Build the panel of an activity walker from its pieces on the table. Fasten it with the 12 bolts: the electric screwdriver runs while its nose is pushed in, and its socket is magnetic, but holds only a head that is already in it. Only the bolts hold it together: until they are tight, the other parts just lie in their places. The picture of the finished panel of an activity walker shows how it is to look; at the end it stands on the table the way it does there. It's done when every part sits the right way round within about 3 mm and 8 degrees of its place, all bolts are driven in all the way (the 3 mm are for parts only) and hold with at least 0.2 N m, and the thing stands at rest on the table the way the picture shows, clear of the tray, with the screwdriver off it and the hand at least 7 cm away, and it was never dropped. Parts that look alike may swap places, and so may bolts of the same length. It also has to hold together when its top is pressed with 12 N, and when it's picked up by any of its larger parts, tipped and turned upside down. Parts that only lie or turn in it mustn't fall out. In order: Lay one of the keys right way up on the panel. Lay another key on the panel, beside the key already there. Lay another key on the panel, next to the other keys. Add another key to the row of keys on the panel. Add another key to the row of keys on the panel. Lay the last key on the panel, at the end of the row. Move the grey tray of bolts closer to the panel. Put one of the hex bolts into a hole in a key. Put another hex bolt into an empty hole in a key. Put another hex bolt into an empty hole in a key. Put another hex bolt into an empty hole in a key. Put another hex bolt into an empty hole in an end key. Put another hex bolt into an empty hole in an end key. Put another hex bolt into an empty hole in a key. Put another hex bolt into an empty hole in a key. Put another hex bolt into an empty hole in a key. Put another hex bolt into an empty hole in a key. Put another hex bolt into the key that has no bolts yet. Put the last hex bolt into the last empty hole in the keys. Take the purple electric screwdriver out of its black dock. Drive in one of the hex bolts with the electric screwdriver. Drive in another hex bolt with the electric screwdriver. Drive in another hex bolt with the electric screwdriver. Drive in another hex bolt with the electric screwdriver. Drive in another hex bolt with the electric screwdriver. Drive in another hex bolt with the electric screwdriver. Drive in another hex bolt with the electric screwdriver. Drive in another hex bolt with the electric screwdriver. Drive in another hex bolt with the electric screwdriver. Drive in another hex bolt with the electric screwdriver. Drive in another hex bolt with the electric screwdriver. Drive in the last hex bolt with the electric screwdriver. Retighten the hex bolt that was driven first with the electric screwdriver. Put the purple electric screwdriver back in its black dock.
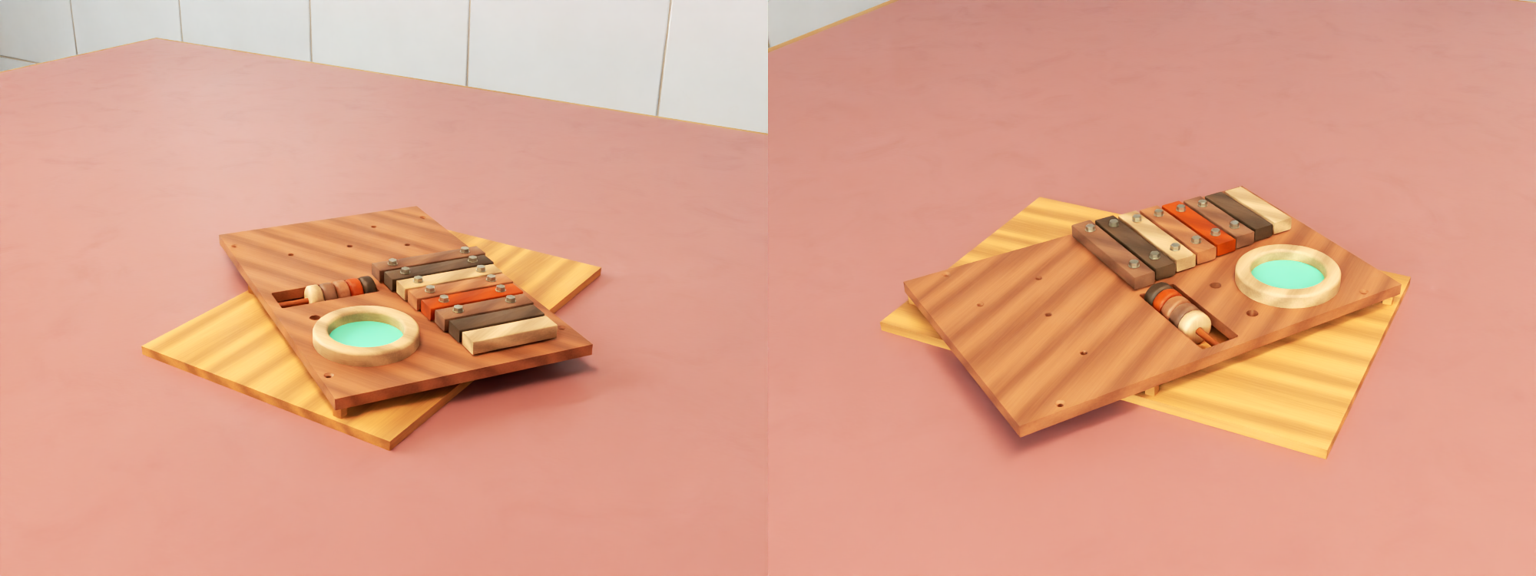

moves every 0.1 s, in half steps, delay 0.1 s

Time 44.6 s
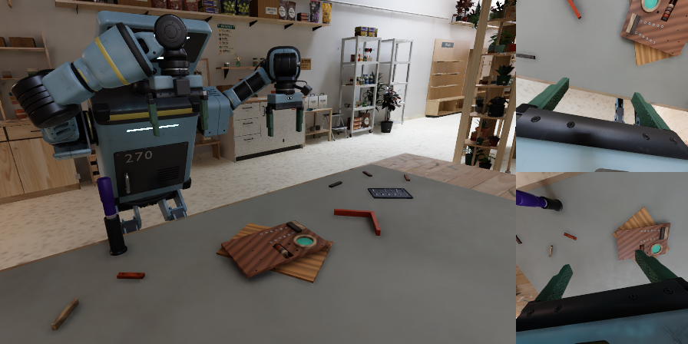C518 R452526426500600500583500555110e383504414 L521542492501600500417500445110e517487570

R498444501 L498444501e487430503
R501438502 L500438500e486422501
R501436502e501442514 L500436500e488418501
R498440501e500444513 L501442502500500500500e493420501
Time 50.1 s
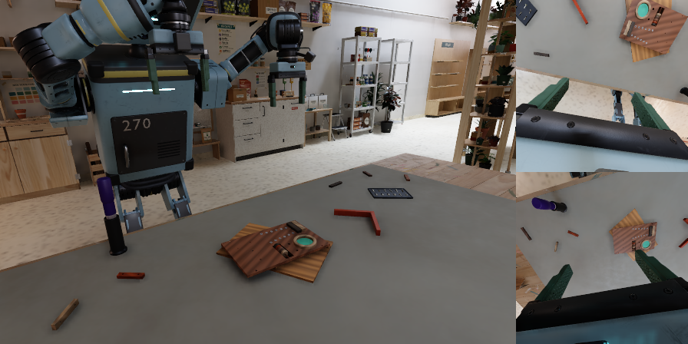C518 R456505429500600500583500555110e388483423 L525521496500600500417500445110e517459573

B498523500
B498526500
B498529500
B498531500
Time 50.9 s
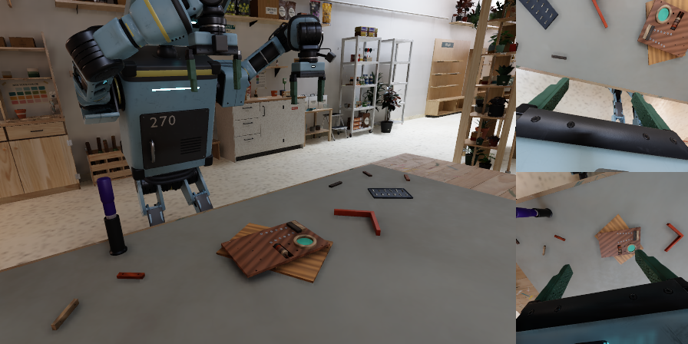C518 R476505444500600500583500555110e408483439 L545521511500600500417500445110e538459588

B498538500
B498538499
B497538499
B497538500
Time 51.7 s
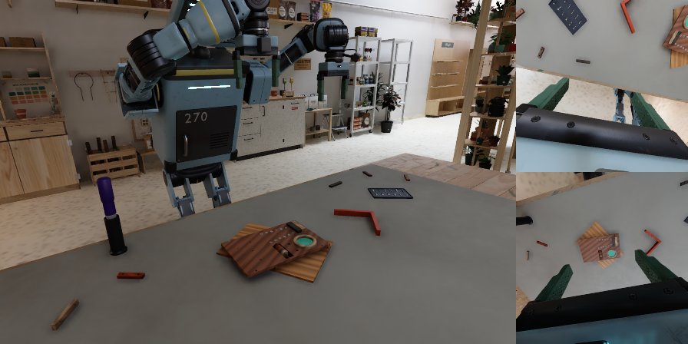C518 R503505464500600500583500555110e435483459 L572521531500600500416500445110e565459608

B498533500
B498531500
B498529500
B498527500
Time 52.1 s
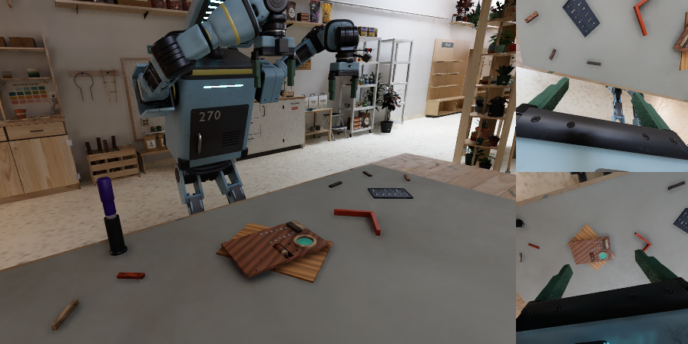C518 R514505473500600500583500555110e446483467 L584521539500600500416500445110e576459617

B498524500
B498521500
B499518500
B499515500
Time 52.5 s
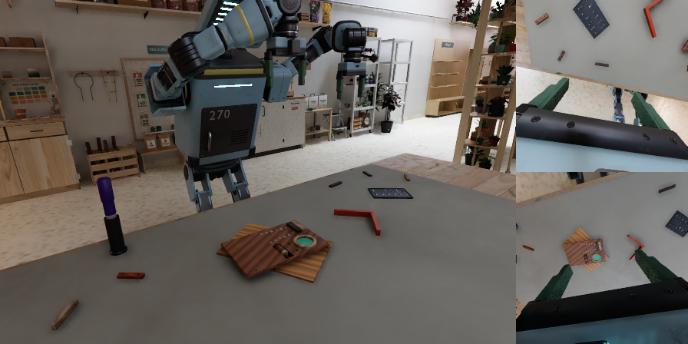C518 R522505480500600500583500555110e454483473 L592521546500600500416500445110e584459622

B499511500
B500508500
B500505500
hold
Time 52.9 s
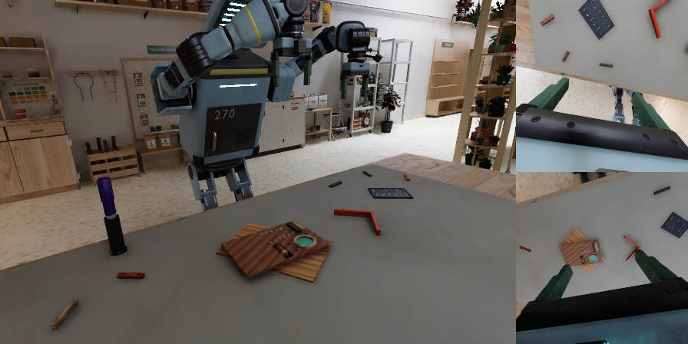C518 R526505482500600500583500555110e457483475 L595521548500600500416500445110e586459624

hold
hold
hold
hold
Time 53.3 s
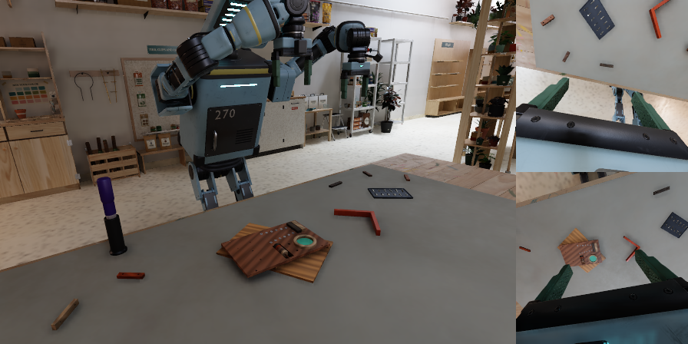C518 R526505482500600500583500555110e457483476 L595521548500600500416500445110e587459625

hold
hold
hold
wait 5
L504502502
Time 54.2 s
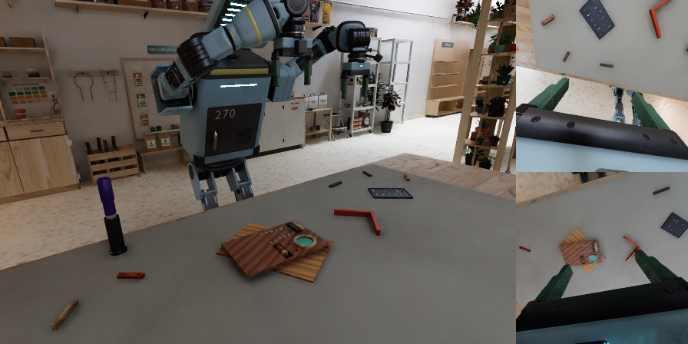C518 R526505482500600500583500555110e457483476 L596521548500600500416500445110e587459625

L513506507500496497500
L524512514501492494500
L532518521501490492500e511520517
L540524527501488492500
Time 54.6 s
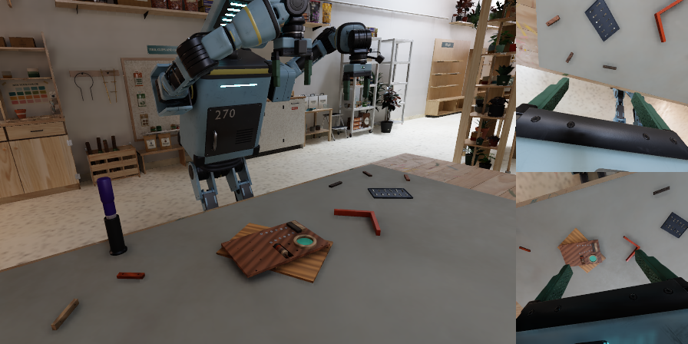C518 R526505482500600500583500555110e457483476 L600523551504600501419504441110e588461627

L549530533501486489500e514534527
L555534538502484486500
L559540542500480484500e516544533
L562544546501478482500e517552538
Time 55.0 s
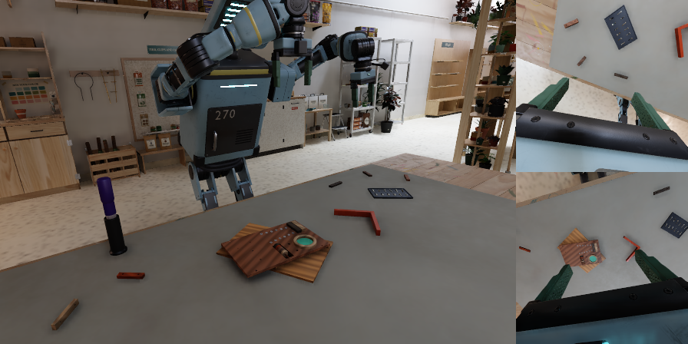C518 R526505482500600500583500555110e457483476 L610530558512599502426510433110e590467632

L561552551502478480500e516558536
L561556554502476480500
L559558552499476480500e511566540
L555566553498476478500
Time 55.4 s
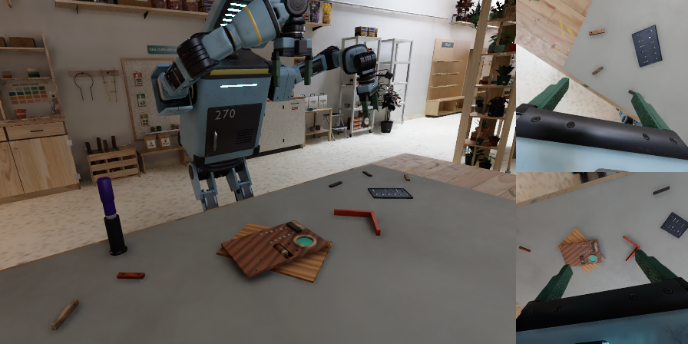C518 R526505482500600500583500555110e457483476 L625543571527596507444521420110e594483642

L549568553498474478500e504580538
L544570549497474477500
L536570543496476475500
L529568536496476475500e493586526
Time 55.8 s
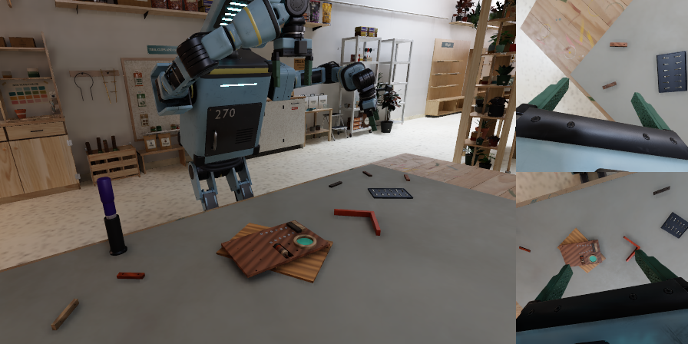C518 R526505482500600500583500555110e457483476 L635558582541590511465527410110e594501650

L520566532494476477500
L513564526491478476500e483588521
L506560518489480476500e480584516
L500556510490482477500e477582510
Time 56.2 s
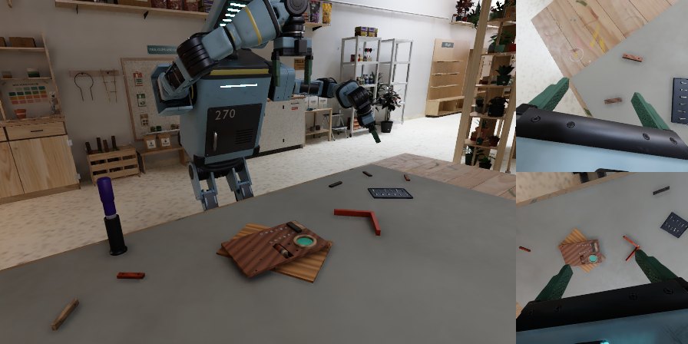C518 R526505482500600500583500555110e457483476 L638571587553584514483527405110e591516654

L494552505488482479500e477580506
L490544500485482478500e472574504
L486542498487484480500e470572501
L485530491487486480500
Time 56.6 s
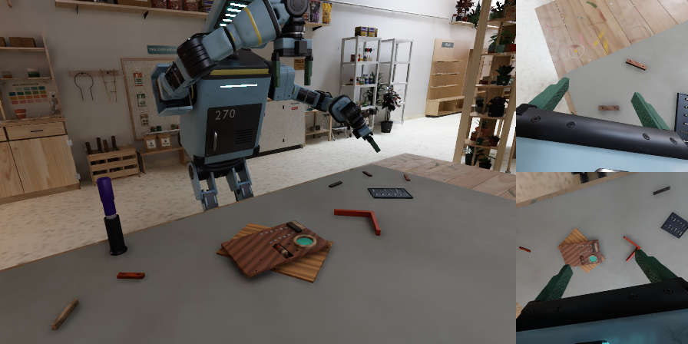C518 R526505482500600500583500555110e457483476 L636582588565575514502517402110e584537655

L481530489486488483500e473558495
L483520488488490484500
L483518491487492487500e475546494
L485510491489492489500
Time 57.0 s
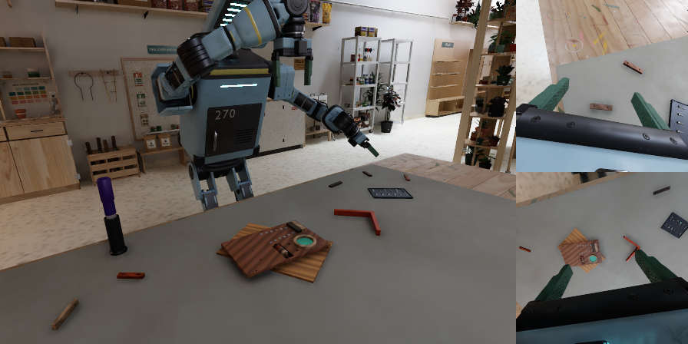C518 R526505482500600500583500555110e457483476 L632587586572568513512507401110e579548654

L485510491491494492500
L491506492494496492500
L493506495496496495500e488518494
hold
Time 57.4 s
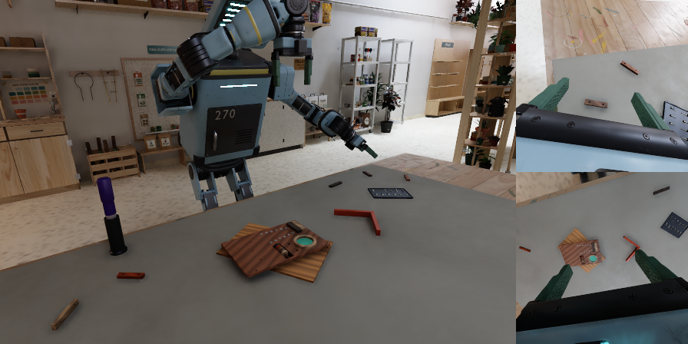C518 R526505482500600500583500555110e457483476 L630589584576564513516501401110e576553653

L499502498
hold
L500500500
hold
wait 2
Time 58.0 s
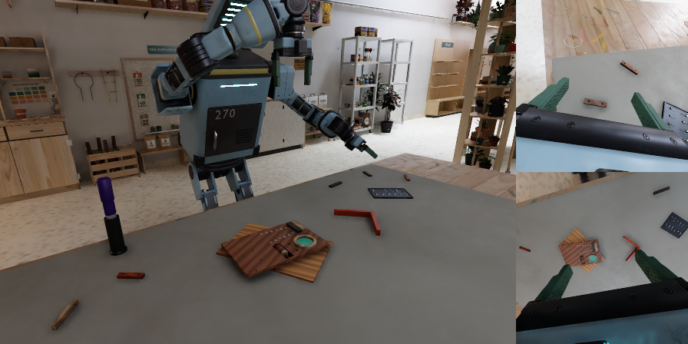C518 R526505482500600500583500555110e457483476 L630589584575564513516501401110e576554653

hold
L500500500500500500471
L500508500
L500518500
L500532500
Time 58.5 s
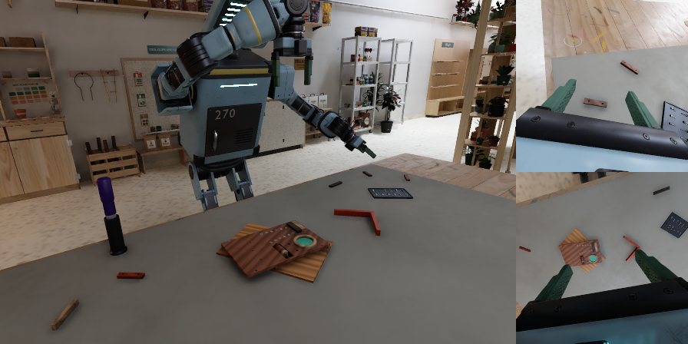C518 R526505482500600500583500555110e457483476 L630591584576564513516501401081e575554653

L500542500
L498550501
L498552501
L500546500
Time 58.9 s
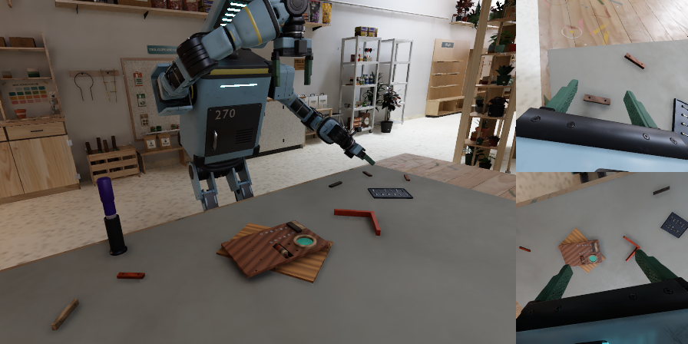C518 R526505482500600500583500555110e457483476 L630600584575564513516501401081e573557652

L500536500
L499522498
L499510498
L500504500
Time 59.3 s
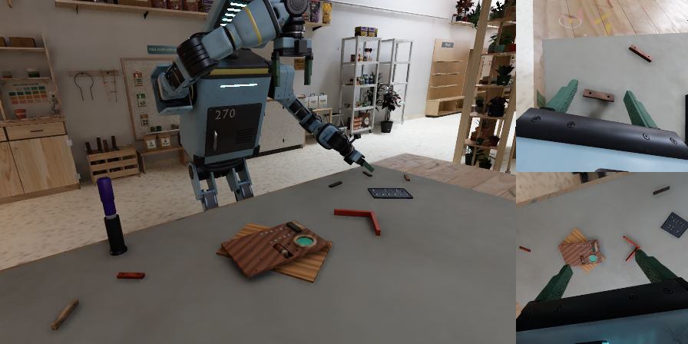C518 R526505482500600500583500555110e457483476 L630607584576564513516501401081e570561651

hold
hold
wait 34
L500502500500500500491
L500506500
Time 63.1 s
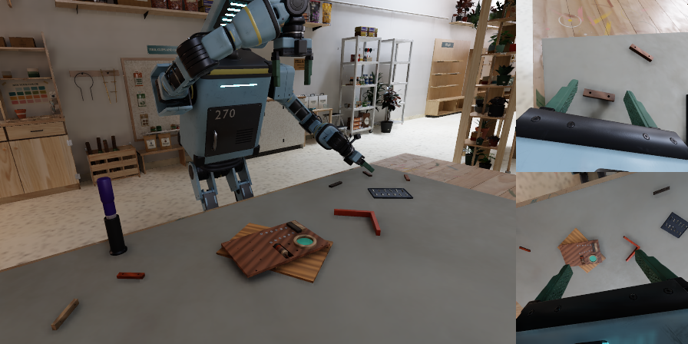C518 R526505482500600500583500555110e457483476 L630607584576564513516501401077e570561651

L500514500e500500500
L498520501
L500522500
L498522501
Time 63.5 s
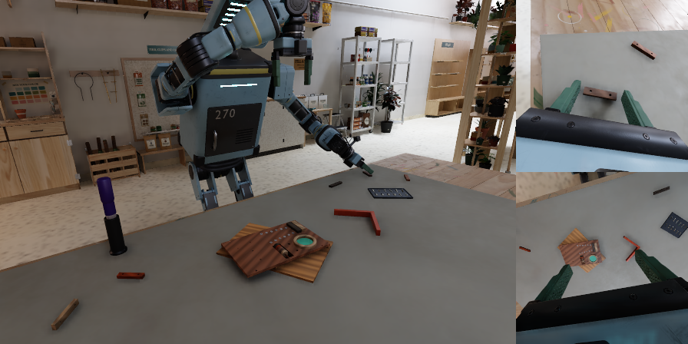C518 R526505482500600500583500555110e457483476 L630611584575564513516501401072e570562651

L500516500
L500508500
L500504500
hold
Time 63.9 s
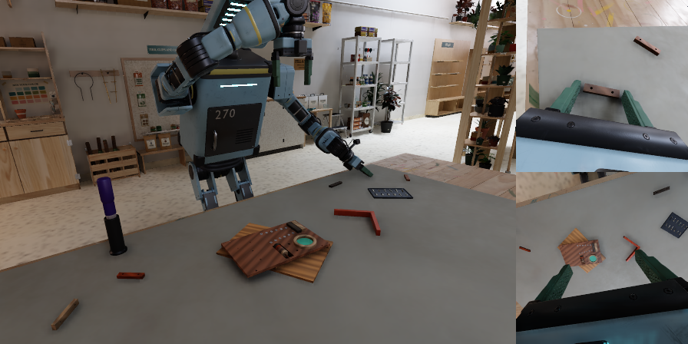C518 R526505482500600500583500555110e457483476 L630614584576564513516501401072e569563650

L500500500500500500479
hold
hold
hold
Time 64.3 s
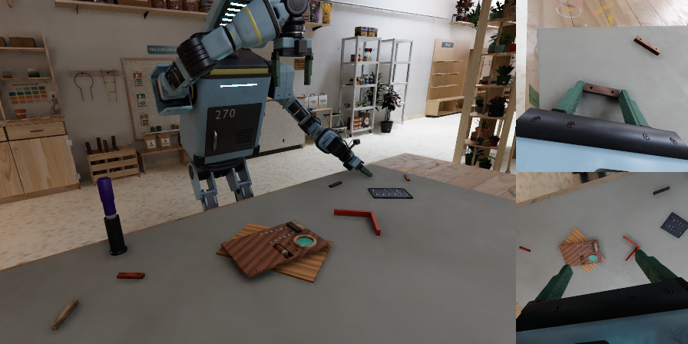C518 R526505482500600500583500555110e457483476 L630614584576564513516501401061e569563650

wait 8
L500498500
L500494500498498504500
L500490500497494512500
L503490500496490524500
L503490500493488533500
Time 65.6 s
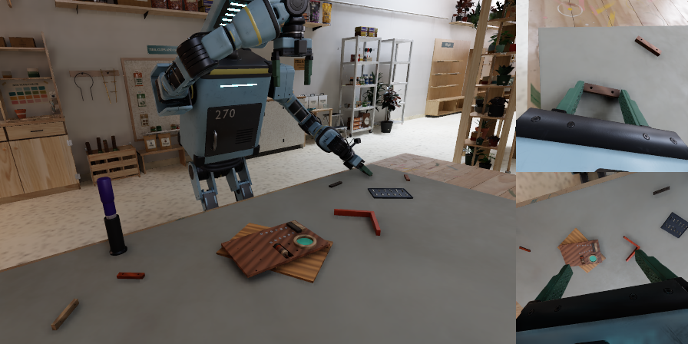C518 R526505482500600500583500555110e457483476 L630612584573568514518500402061e569563650

L501492502491484540500e520490487
L501494502489482544500
L500496500486480547500
L500496500483480546500
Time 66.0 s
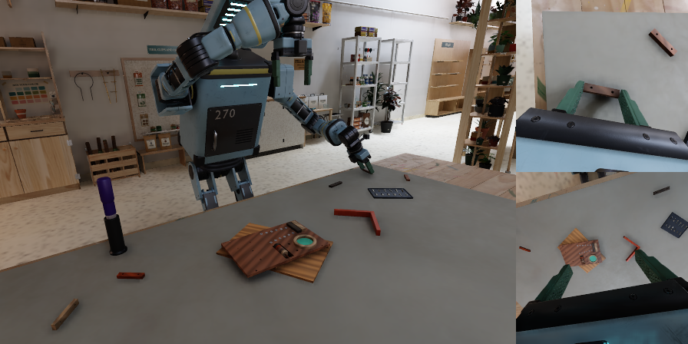C518 R526505482500600500583500555110e457483476 L630610584544588515531500405061e574561646

L500496500483482546500
L500496500480482546500
L500498500479482545500
L500502500478482543500
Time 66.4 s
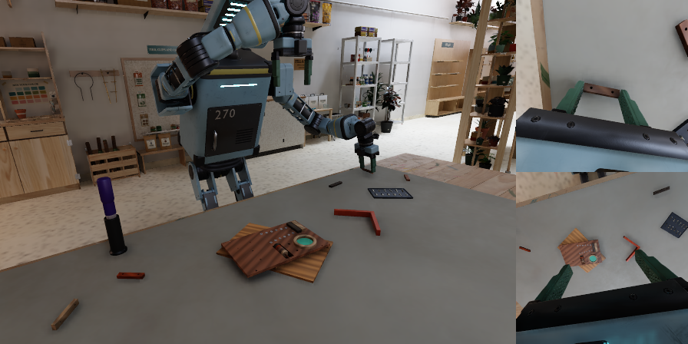C518 R526505482500600500583500555110e457483476 L630610584509599505544500410061e576562640

L501504502475480543500
L501506502474480541500
L501508502474482541500
L500506500473482540500
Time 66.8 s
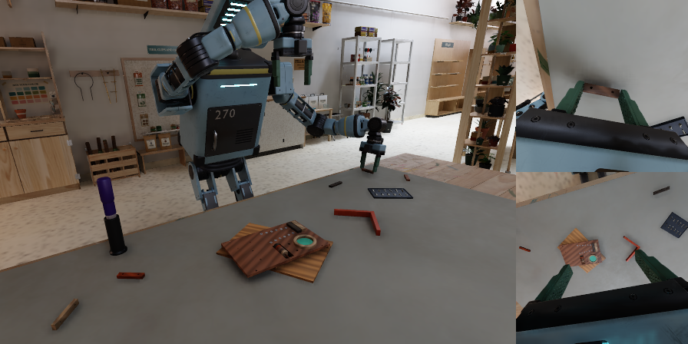C518 R526505482500600500583500555110e457483476 L630611585478596484557500418061e578562635

L500506500473482537500
L501508502474482531500
L501508502479486525500
L500508500485492517500
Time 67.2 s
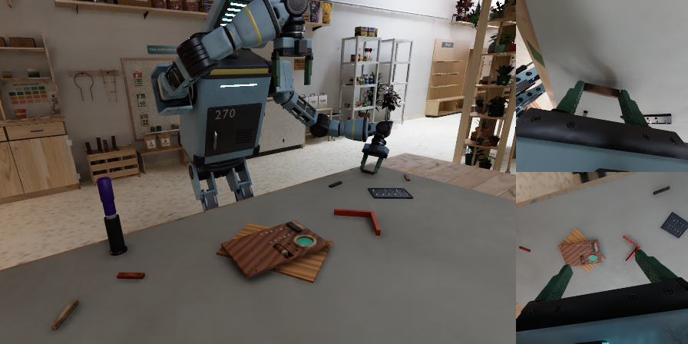C518 R526505482500600500583500555110e457483476 L630612585458582461568500426061e581561630

L500508500492496509500
L500506500
L500504500
L500504500500500500500
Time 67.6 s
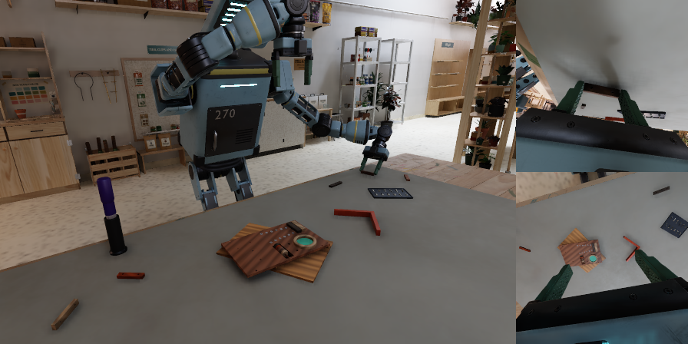C518 R526505482500600500583500555110e457483476 L630613585454577455570500428061e582561628

hold
hold
hold
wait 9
L501502502500500500519
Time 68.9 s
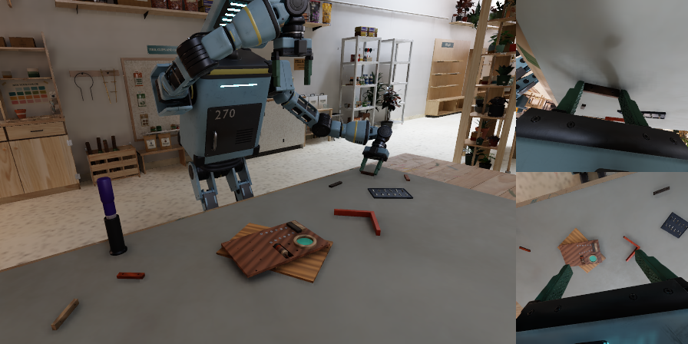C518 R526505482500600500583500555110e457483476 L630614585454577455570500428061e582561628

hold
L502500499
hold
L500498500
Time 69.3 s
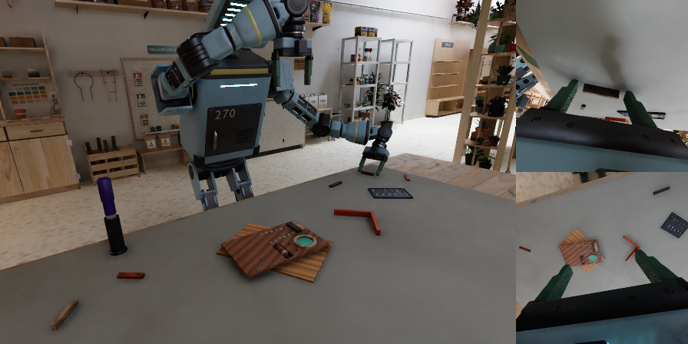C518 R526505482500600500583500555110e457483476 L630614585454577455570500428080e582561628

L500496500
L500494500
L500488500503500498500
L500484500508500494500
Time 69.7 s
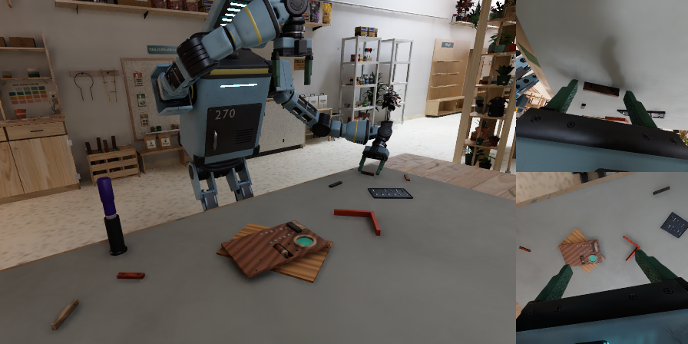C518 R526505482500600500583500555110e457483476 L630612585455577456570500428080e582561629

L498484501513500487500e492498532
L497486500518500481500e491496543
L497490500524500476500
L498494497528498470500
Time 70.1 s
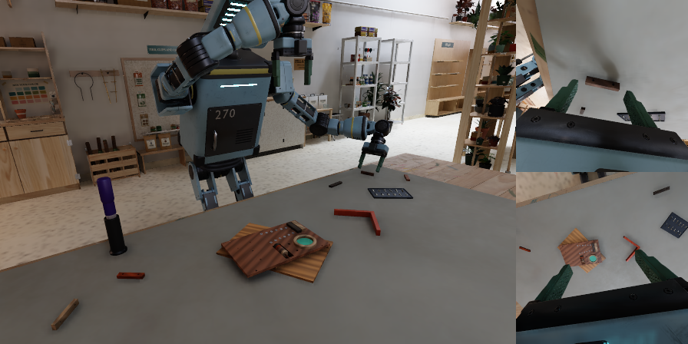C518 R526505482500600500583500555110e457483476 L630609585466588468570501428080e579561636

L499498498531500465500
L499500498533500464500
L499500498535500464500
L499500498535500464500
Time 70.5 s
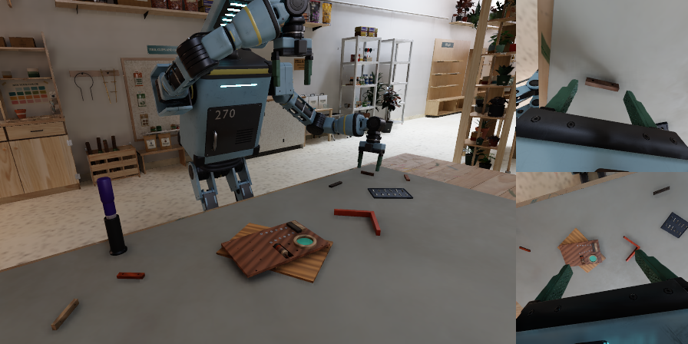C518 R526505482500600500583500555110e457483476 L630609584491599492570500429080e578560640

L499500498535500464500
L499500498535500464500
L499500498534500463500
L498502497533500464500
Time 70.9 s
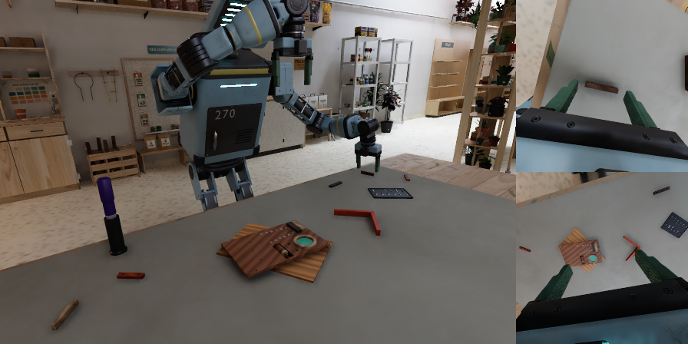C518 R526505482500600500583500555110e457483476 L629609584519596519570500429080e578560639

L498502497532500467500
L499500498529500472500
L499502498523500477500
L499504498516500482500
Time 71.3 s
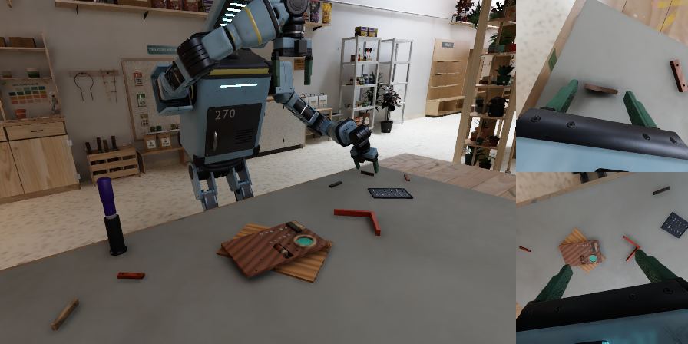C518 R526505482500600500583500555110e457483476 L629609583537585537570500429080e579562635

L500504500511500489500
L500502500506500495500
L500502500503500498500
hold
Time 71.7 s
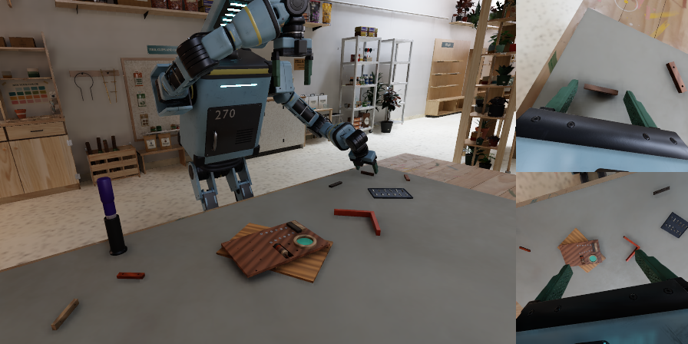C518 R526505482500600500583500555110e457483476 L629610583544579543570500429080e579563632

hold
hold
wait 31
L500500500500500500491
L500502500
